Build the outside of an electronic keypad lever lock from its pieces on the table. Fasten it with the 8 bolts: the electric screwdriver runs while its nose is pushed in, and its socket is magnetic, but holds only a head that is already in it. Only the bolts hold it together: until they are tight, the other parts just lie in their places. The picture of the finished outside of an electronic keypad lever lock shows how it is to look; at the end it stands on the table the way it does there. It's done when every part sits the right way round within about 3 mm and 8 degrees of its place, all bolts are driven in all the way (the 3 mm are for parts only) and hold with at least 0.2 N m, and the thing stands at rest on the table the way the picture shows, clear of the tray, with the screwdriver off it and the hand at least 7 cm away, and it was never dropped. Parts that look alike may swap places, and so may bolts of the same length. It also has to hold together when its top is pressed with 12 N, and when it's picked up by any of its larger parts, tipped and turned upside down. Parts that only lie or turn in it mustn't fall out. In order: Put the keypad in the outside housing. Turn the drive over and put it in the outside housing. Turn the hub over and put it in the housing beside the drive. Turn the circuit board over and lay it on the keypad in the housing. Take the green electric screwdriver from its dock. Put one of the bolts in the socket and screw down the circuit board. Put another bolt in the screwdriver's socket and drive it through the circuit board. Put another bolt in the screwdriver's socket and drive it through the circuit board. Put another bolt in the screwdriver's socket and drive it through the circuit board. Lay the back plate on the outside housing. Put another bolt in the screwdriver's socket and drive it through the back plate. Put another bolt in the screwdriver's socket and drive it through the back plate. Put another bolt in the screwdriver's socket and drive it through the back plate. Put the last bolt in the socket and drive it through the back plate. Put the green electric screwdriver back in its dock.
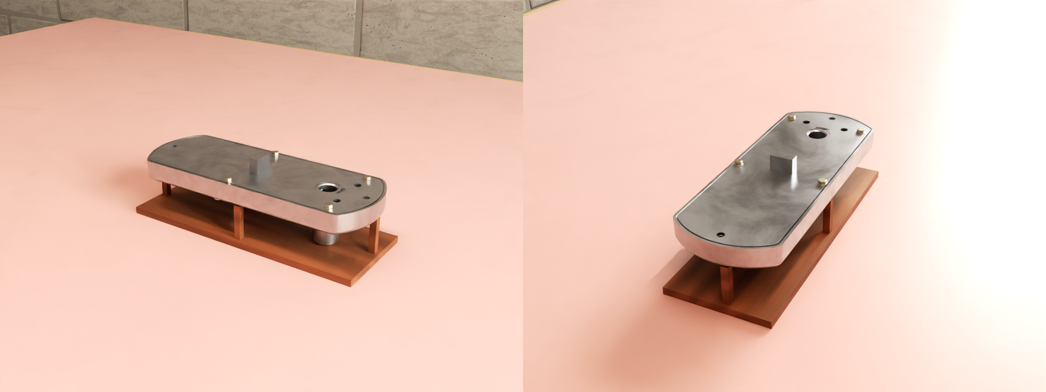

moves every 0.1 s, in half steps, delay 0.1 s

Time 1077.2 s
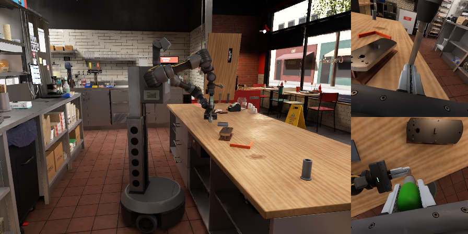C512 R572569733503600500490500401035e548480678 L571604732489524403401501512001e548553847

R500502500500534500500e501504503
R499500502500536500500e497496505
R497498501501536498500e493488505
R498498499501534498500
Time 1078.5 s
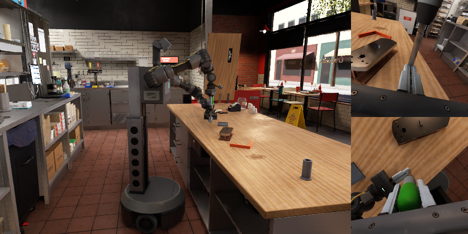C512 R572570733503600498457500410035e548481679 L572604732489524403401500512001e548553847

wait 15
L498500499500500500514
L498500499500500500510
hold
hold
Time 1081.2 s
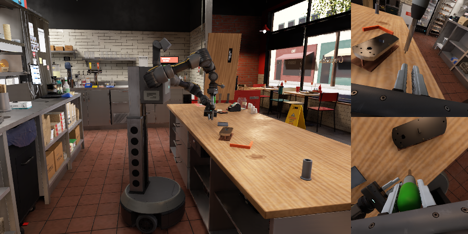C512 R576568728503600498457500409035e548480676 L573600744489531405401491508011e545546856

R542498452 L500486555547476547500
R543500451 L498484554548472545500
R545500452 L500484555549466543500
R543500451 L499482556549462540500e508434507
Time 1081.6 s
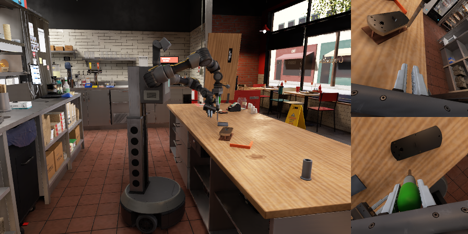C512 R585568718503600499458500409035e548479671 L573598755491555417409462485011e545534862

R542500452 L500482557550460539500
R541500450 L500484557549458536500
R544498449 L500484557548454533500
R545500447 L498484558548450529500
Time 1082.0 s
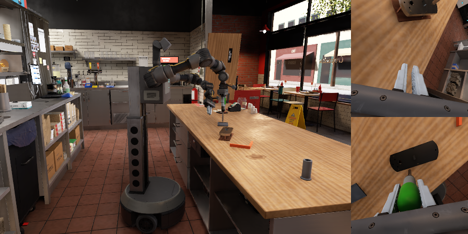C512 R593568708503600499458500409035e548481667 L573594767493577436430451448011e546521862

R543502451 L498482558548448524500
R537508458 L498484558546448521500
R530514466 L497482560546446516500
R522520476 L496480562545444513500e522446464
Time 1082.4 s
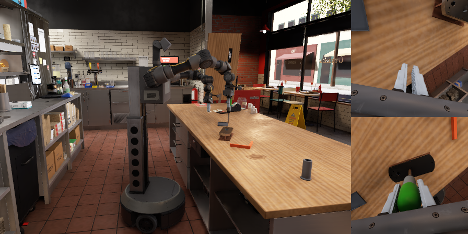C512 R602569699503600499457500409035e549483666 L572591779497592461463463415011e549512859

R515520485 L498482558544444508500
R506518494 L498492554540450506500e521440457
R501512498 L497504546533460502500e518446460
R500506500 L499512538523472499500e512462470
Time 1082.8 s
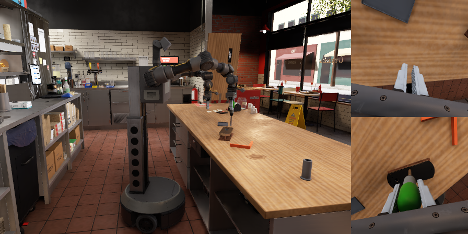C512 R605573695503600498457500410035e551486666 L572588790499599488500488401011e552502853

L498516529514482499500
R497500501 L497518519
L498512508
L498508504
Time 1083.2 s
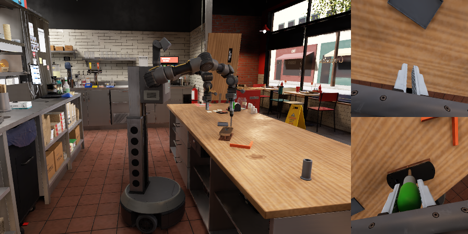C512 R605574695503600498457500410035e551487666 L572591796500600500515500401011e554498850

L499504502
hold
hold
hold
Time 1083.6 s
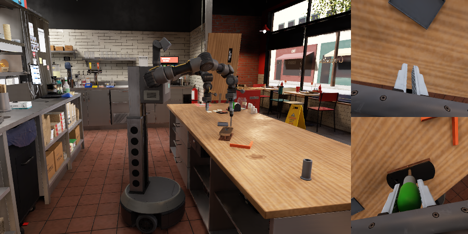C512 R605574695503600498457500410035e551487665 L572592797500600500514500401011e554499850

hold
hold
hold
hold
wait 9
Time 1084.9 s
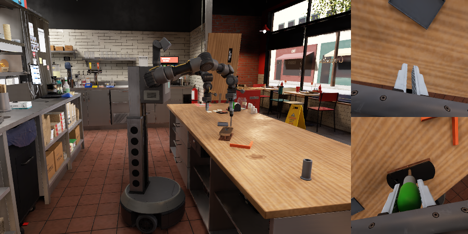C512 R605574695503600498457500410035e551487665 L572592797500600500514500401011e554499850

hold
hold
hold
hold
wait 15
